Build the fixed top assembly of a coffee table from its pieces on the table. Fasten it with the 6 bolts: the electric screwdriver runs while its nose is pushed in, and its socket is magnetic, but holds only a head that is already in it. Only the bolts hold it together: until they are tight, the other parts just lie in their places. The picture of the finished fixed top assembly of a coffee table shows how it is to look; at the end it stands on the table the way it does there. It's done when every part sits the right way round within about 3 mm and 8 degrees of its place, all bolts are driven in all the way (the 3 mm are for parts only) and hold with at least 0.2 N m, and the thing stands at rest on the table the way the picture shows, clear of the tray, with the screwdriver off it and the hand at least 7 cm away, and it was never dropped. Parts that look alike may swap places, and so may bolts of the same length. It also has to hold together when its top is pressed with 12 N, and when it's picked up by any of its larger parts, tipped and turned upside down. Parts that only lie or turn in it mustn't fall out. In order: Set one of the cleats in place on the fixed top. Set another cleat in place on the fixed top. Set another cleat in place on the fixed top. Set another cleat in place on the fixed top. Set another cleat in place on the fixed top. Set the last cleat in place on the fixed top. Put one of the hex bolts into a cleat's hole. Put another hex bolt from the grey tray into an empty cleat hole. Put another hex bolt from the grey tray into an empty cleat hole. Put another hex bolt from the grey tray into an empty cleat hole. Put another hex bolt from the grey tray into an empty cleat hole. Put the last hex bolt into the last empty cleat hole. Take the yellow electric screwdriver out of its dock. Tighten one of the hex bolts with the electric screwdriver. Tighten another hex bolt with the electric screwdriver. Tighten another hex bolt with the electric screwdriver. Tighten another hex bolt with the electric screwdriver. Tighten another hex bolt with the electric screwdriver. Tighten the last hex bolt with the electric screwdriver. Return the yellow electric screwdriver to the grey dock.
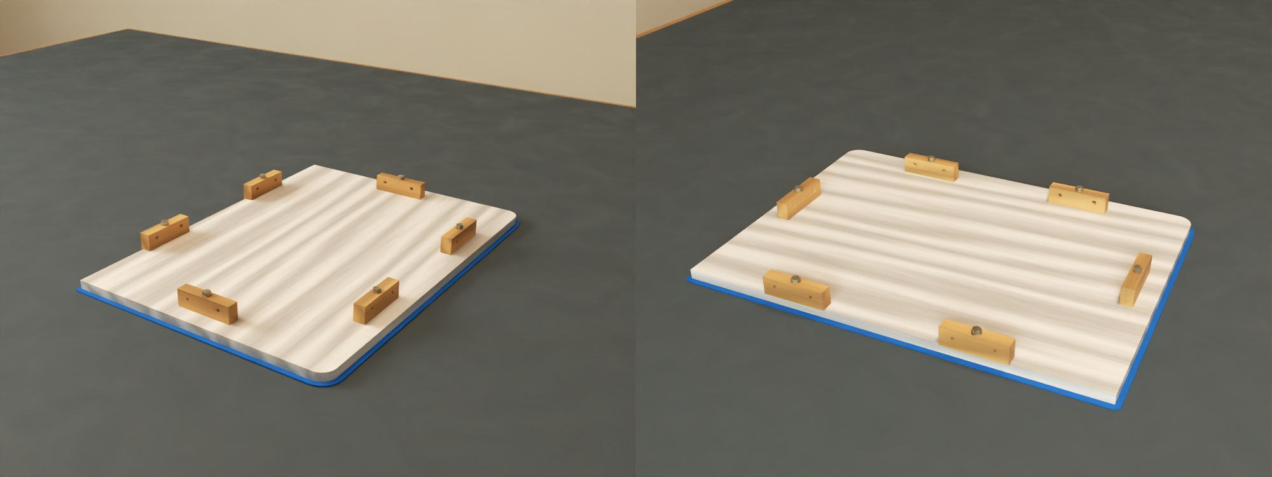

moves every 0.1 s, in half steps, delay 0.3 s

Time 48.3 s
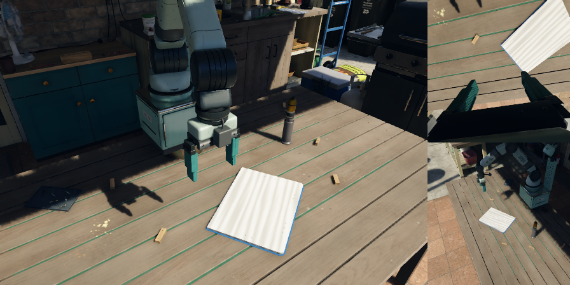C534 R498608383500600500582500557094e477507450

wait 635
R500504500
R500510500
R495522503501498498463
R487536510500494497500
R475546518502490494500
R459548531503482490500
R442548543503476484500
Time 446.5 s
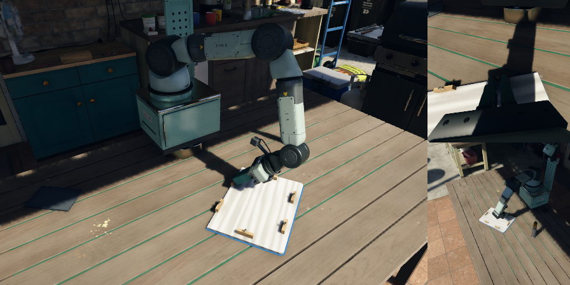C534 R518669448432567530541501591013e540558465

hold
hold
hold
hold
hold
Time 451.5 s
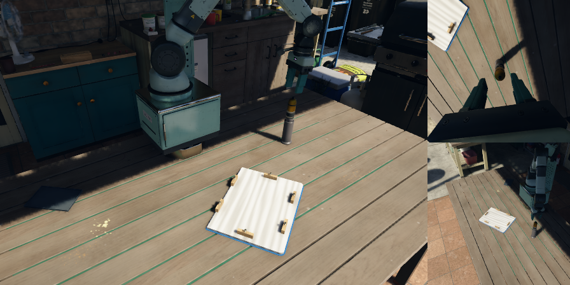C534 R575617516492600496459500591052e515508512

R500500500
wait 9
R500508500
R500520500
R500536500
R502548501
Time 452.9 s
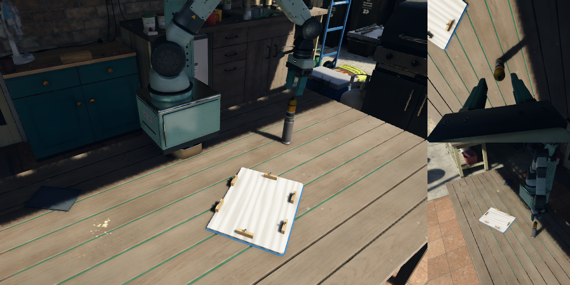C534 R575619516493600497459500591052e516508512

R502554501
R500554500
R500546500
R500540500
R500528500
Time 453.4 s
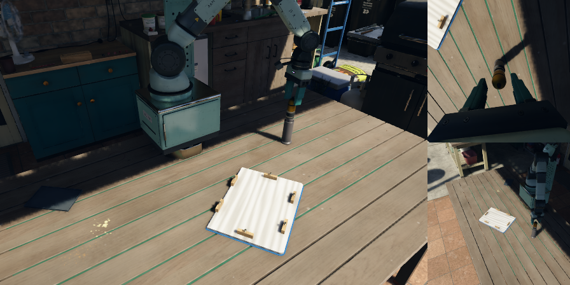C534 R575631516493600497459500591052e523514513

R500518500
R500510500
R500506500
hold
hold
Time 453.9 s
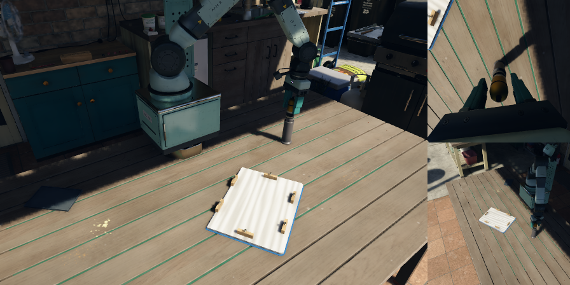C534 R575638516493600497459500591052e526517513

R500500500500500500460
R500500500500500500460
R500500500500500500460
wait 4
R500500500500500500460
R500500500500500500468e498500509
hold
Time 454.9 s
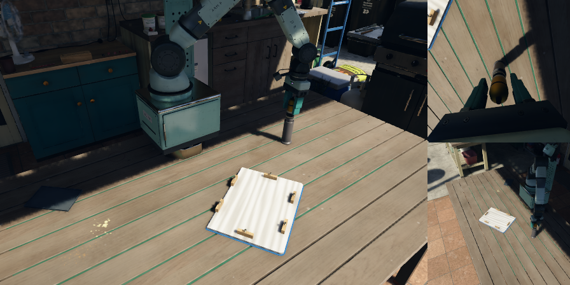C534 R575638516493600497459500591035e526518513

hold
hold
hold
hold
hold
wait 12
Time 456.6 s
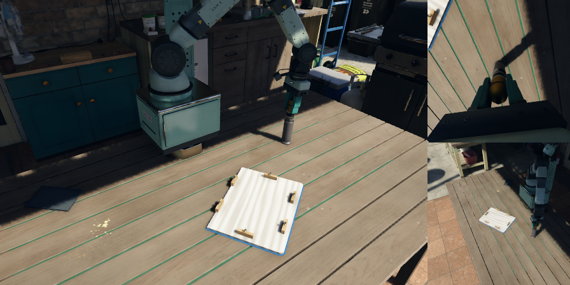C534 R575638516493600497459500591032e526518514

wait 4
R500494500
R500484500
R500464500
R500446500
R500426500
R502410501
R501398498
R498398493
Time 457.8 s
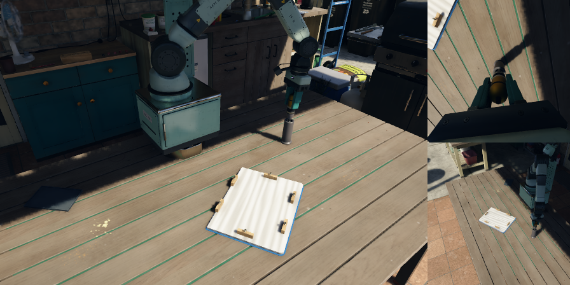C534 R575630516493600497459500591032e520512513

R483422460500506500500
R467456427500512500500
R458480406500514500500
R456492402500514500500
R456500399500514500500
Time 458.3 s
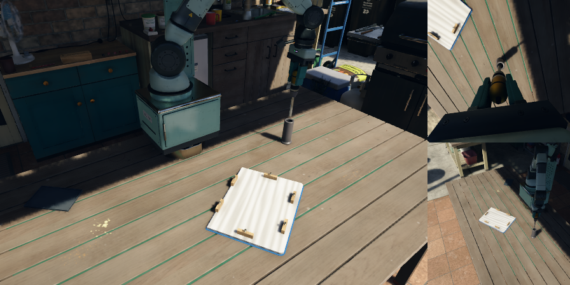C534 R573607510493600497461500592032e508502508

R456504402500514500500
R456508399499514502500
R458512403499514502500
R456520405500514500500e499502473
R458528403500514500500
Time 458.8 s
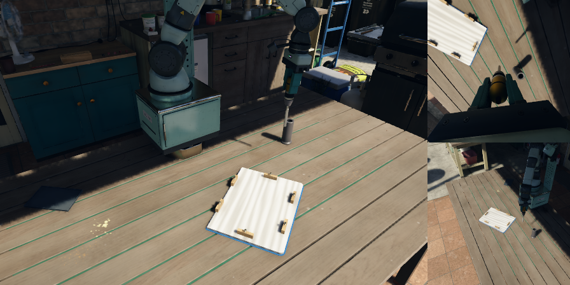C534 R561606484493600498474500597032e501498498

R463538416500512500500
R467546427497510500500
R478550454497506500500
R487550474500504500500
R496538489
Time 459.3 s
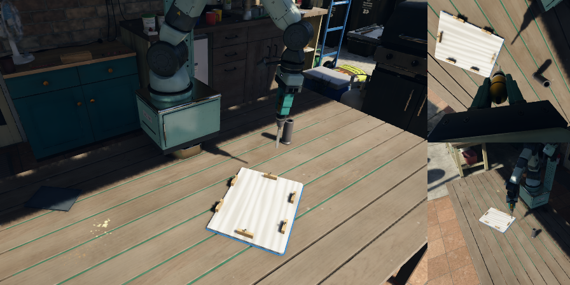C534 R551614459492600499486499599032e504501489

R500522497
R500510503
hold
hold
R500498500
